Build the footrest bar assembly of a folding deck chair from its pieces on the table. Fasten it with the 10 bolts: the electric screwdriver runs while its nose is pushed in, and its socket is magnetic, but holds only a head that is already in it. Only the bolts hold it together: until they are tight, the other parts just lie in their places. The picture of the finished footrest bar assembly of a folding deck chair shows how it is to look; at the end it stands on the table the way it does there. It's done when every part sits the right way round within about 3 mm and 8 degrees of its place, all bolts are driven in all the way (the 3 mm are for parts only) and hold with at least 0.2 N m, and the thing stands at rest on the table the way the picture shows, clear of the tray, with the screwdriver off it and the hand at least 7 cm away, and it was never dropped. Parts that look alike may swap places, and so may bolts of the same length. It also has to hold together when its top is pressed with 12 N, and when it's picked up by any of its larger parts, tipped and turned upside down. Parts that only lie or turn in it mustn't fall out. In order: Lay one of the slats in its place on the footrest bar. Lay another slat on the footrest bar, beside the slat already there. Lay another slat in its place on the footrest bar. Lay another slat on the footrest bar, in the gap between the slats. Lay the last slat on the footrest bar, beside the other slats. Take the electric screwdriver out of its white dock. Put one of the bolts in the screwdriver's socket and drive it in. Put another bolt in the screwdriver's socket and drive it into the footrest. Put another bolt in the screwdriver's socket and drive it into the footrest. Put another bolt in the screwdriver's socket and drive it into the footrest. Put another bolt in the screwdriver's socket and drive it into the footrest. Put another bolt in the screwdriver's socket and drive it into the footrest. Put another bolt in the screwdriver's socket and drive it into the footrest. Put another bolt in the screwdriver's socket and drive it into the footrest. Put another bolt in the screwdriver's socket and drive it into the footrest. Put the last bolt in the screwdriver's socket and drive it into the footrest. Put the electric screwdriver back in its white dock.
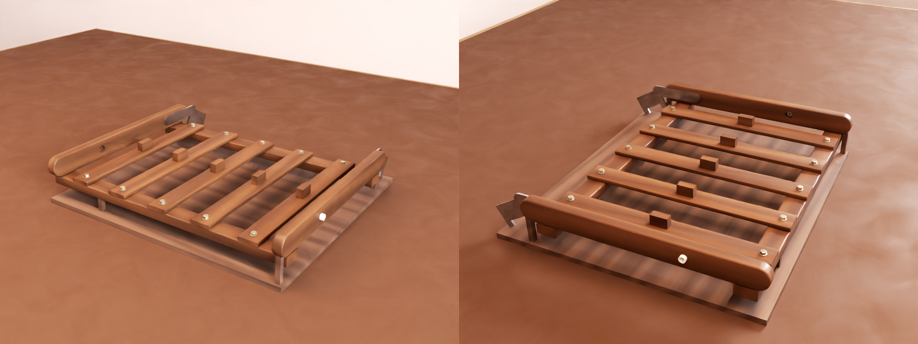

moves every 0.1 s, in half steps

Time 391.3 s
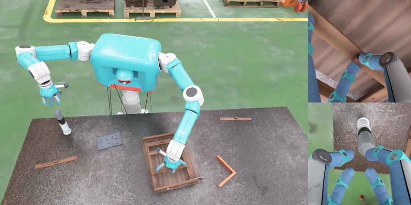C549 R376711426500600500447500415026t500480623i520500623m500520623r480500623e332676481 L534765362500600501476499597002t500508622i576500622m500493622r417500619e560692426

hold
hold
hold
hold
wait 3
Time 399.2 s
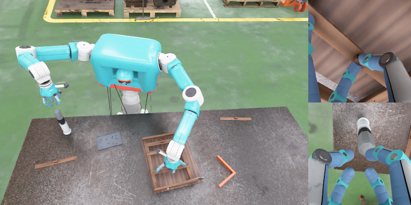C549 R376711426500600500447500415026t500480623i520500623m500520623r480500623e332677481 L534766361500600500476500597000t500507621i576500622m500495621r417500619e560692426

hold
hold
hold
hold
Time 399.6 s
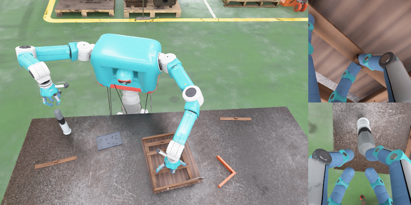C549 R376711426500600500447500415026t500480623i520500623m500520623r480500623e332677481 L534766361500600500476500597000t500507621i576500622m500495621r417500619e560692426

hold
hold
hold
hold
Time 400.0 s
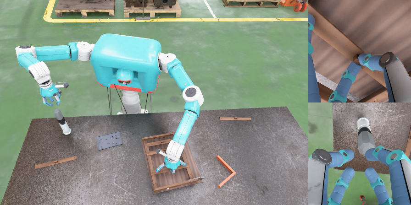C549 R376711426500600500447500415026t500480623i520500623m500520623r480500623e332677481 L534766361500600500476500597000t500507621i576500622m500495621r417500619e560692426

hold
hold
hold
hold
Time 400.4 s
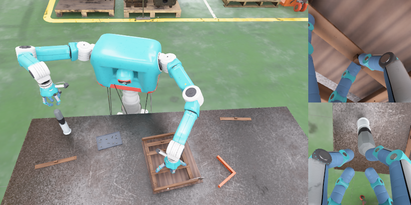C549 R376711426500600500447500415026t500480623i520500623m500520623r480500623e332677481 L534766361500600500476500597000t500507621i576500622m500495621r417500619e560692426

hold
hold
hold
hold
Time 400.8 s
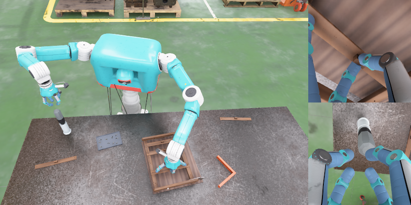C549 R376711426500600500447500415026t500480623i520500623m500520623r480500623e332677481 L534766361500600500476500597000t500507621i576500622m500495621r417500619e560692426

hold
hold
hold
hold
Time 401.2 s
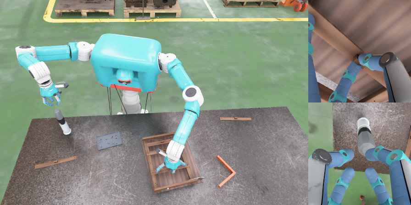C549 R376711426500600500447500415026t500480623i520500623m500520623r480500623e332677481 L534766361500600500476500597000t500507621i576500622m500495621r417500619e560692426

hold
hold
hold
hold
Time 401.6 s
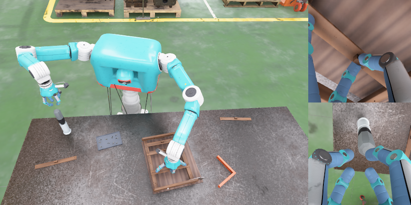C549 R376711426500600500447500415026t500480623i520500623m500520623r480500623e332677481 L534766361500600500476500597000t500507621i576500622m500495621r417500619e560692426

hold
hold
hold
hold
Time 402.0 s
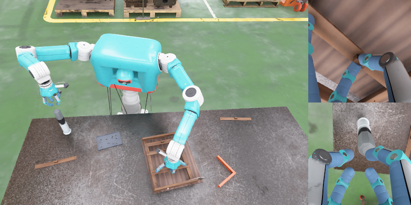C549 R376711426500600500447500415026t500480623i520500623m500520623r480500623e332677481 L534766361500600500476500597000t500507621i576500622m500495621r417500619e560692426

hold
hold
hold
hold
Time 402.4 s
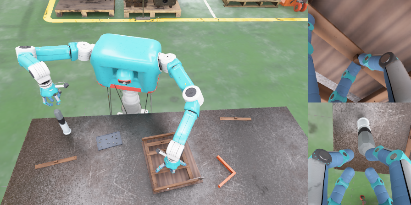C549 R376711426500600500447500415026t500480623i520500623m500520623r480500623e332677481 L534766361500600500476500597000t500507621i576500622m500495621r417500619e560692426

hold
hold
hold
hold
hold
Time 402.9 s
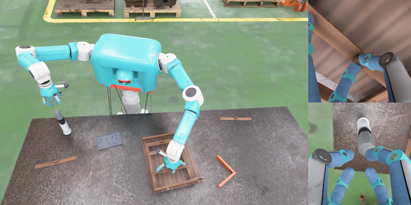C549 R376711426500600500447500415026t500480623i520500623m500520623r480500623e332677481 L534766361500600500476500597000t500507621i576500622m500495621r417500619e560692426

hold
hold
hold
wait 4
Lt500494497m500510495r499500499
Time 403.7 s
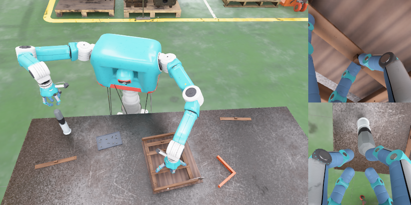C549 R376711426500600500447500415026t500480623i520500623m500520623r480500623e332677481 L534766361500600500476500597000t500507621i576500622m500495621r417500619e560692426

Lt500499499m500502499r499500500
Lt500501500m500499500
Lt500503500m500497500r499500499
Lt500504500m500496500
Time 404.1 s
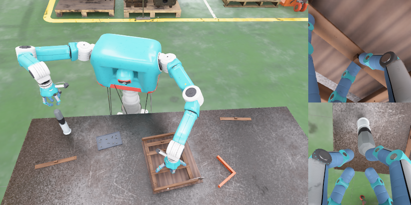C549 R376711426500600500447500415026t500480623i520500623m500520623r480500623e332677481 L534766361500600500476500597001t500508621i576500622m500494621r418500619e560692426

Lt500507500i504500498m500492500r497500499
Lt500506501i511500494m500492501r492500495
Lt500505502i512500493m500493502r491500493
Li511500493m500495502r492500494
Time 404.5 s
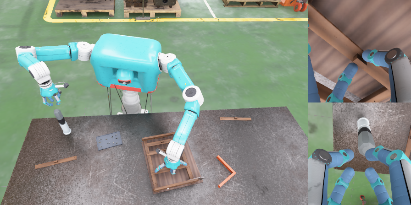C549 R376711426500600500447500415026t500480623i520500623m500520623r480500623e332677481 L534766361500600500476500597015t500515622i584500618m500486622r412500616e560692426

Lt500502501i511500492r494500495
L501494502i509500493r494500495
L501486502t500501500r495500495
L501476502m500499500r495500495
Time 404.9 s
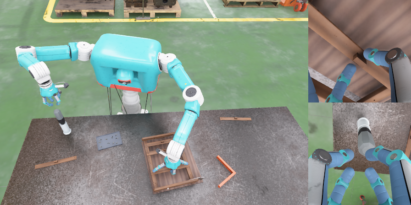C549 R376711426500600500447500415026t500480623i520500623m500520623r480500623e332677481 L535765361500600500476500597020t500517623i594500610m500484623r408500612e560691426

L501464502r497500497
L500460500i501500499r497500497
L500468500
L501480502r495500495
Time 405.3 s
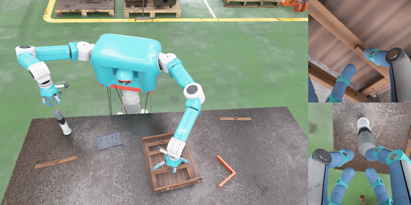C549 R376711427500600500447500415026t500480623i520500623m500520623r480500623e332677481 L535759361500600500476500597021t500517623i596500609m500483623r408500612e560688426

hold
hold
Lr497500497
Lr497500497
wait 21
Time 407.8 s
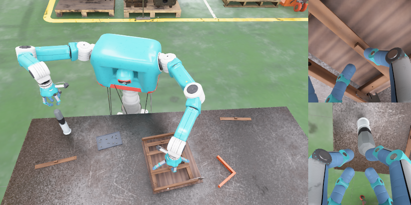C549 R376711426500600500447500415026t500480623i520500623m500520623r480500623e332677481 L535758361500600500476500597021t500517623i596500608m500483623r407500612e561688427

hold
hold
hold
hold
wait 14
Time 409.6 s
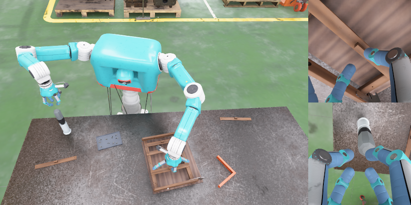C549 R376711426500600500447500415026t500480623i520500623m500520623r480500623e332677481 L535758361500600500476500597021t500517623i596500608m500483623r407500612e561688427

hold
hold
hold
hold
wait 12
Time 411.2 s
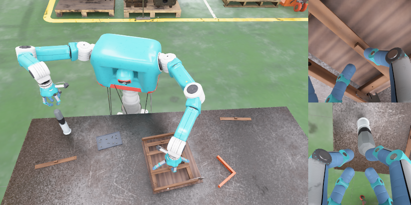C549 R376711426500600500447500415026t500480623i520500623m500520623r480500623e332677481 L535758361500600500476500597021t500517623i596500608m500483623r407500612e561688427

hold
hold
hold
hold
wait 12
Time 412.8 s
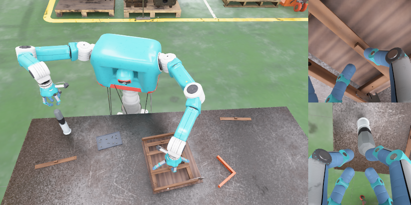C549 R376711426500600500447500415026t500480623i520500623m500520623r480500623e332677481 L535758361500600500476500597021t500517623i596500608m500483623r407500612e561688427

hold
hold
hold
hold
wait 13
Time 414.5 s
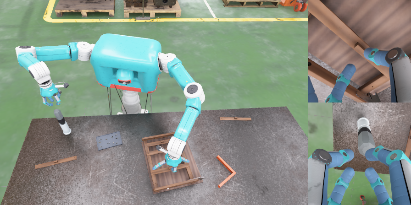C549 R376711426500600500447500415026t500480623i520500623m500520623r480500623e332677481 L535758361500600500476500597021t500517623i596500608m500483623r407500612e560688427

hold
hold
hold
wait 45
L501494502
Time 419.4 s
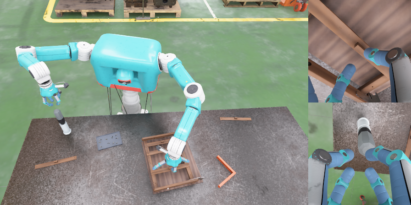C549 R376711426500600500447500415026t500480623i520500623m500520623r480500623e332677481 L535758361500600500476500597021t500517623i596500608m500483623r407500612e560688427

L500490500
L501482502
L506474505500496500500
L519470506500490500500t500501500
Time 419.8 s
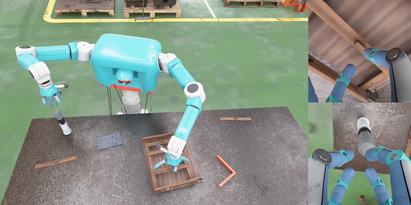C549 R376711426500600500447500415026t500480623i520500623m500520623r480500623e332677481 L535755361500600500475500597021t500517623i596500608m500483623r407500612e561686427

L539474510500480500500
L559482515501468502500
L580490520502456503500
L595496524504450502500
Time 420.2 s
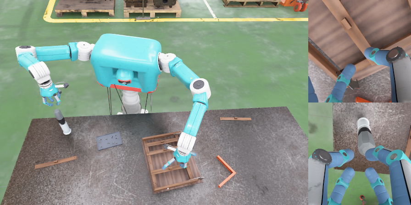C549 R376711426500600500447500415026t500480623i520500623m500520623r480500623e332677481 L547751364499600501453499589022t500518623i596500608m500483623r407500612e570683431

L598502529504448502500
L599506533503446500500
L600506538503446500500e552490539
L600506542503446500500
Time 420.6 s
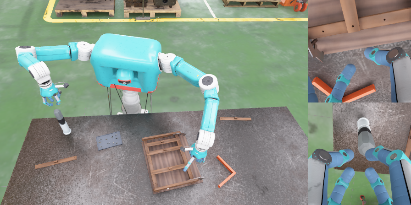C549 R376711426500600500447500415026t500480623i520500623m500520623r480500623e332676481 L569753371497600502422496563022t500518623i596500608m500483623r407500612e581682440

L598506546503446500500
L596510550503446500500
L591510553503446500500
L590510559503444500500
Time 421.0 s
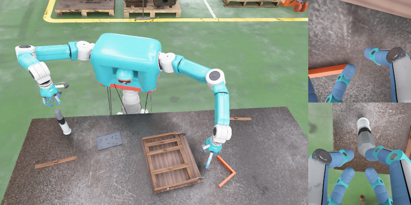C549 R376711426500600500447500415026t500480623i520500623m500520623r480500623e332676481 L590755382496600503404495526022t500518623i596500608m500483623r407500612e592681450

L587508561502444499500
L584506564502444499500
L585506565503444498500
L585508565503446498500
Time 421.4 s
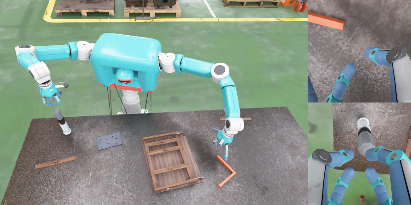C549 R376711427500600500447500415026t500480623i520500623m500520623r480500623e332676481 L609758396495600503402496483022t500518623i596500608m500483623r407500612e600680462

L584508571502446499500
L581506577502444499500
L578506580502444499500
L575508582502444496500
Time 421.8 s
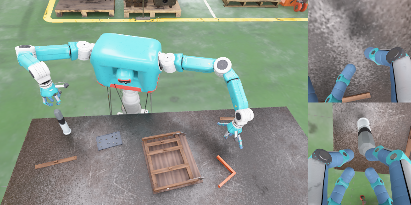C549 R376711427500600500447500415026t500480623i520500623m500520623r480500623e332676481 L626760412495600502418497444022t500518623i596500608m500483623r407500612e605679474

L570508583502444496500
L563506583500444497500
L561504584500444497500
L558504586499444496500
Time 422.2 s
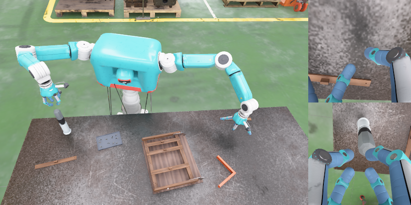C549 R376711427500600500447500415026t500480623i520500623m500520623r480500623e332676481 L641762431497600501449500414022t500518623i596500608m500483623r407500612e607677485

L554504587499444496500e505492553
L546504587499446496500
L540508577500452497500
L534512566500462497500
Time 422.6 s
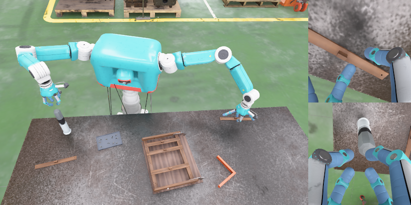C549 R376711427500600500447500415026t500480623i520500623m500520623r480500623e332676481 L651764449500600500487500401022t500518623i596500608m500483623r407500612e608675495

L524516544499474498500
L513516525499484498500
L504512509
L500506503
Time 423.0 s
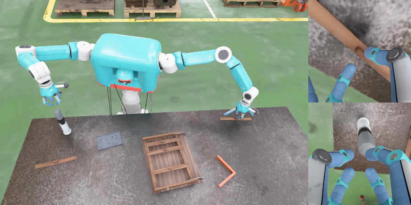C549 R377711427500600500447500415026t500480623i520500623m500520623r480500623e332676481 L654768456501600500501500400022t500518623i596500608m500483623r407500612e608675496

L498502501
hold
hold
hold
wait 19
